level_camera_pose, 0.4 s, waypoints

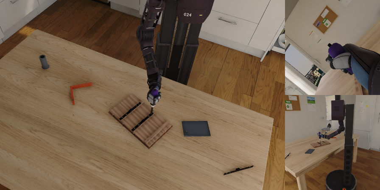R 145 1003 749, 55 -12 -83, -84 -12 -54, 0, tips 31 52 87, 16 29 63, 4 27 62, -7 23 58, -18 24 54. Base. Camera 1208, 4 79 62, 100 -6 0
R536751437555488417416488446000t500500500i500500500m500500500r500500500l500500500 B500500500

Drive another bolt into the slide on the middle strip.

R536753437555488417417487446000t498510494i500509478m501512485r499511485l501510486
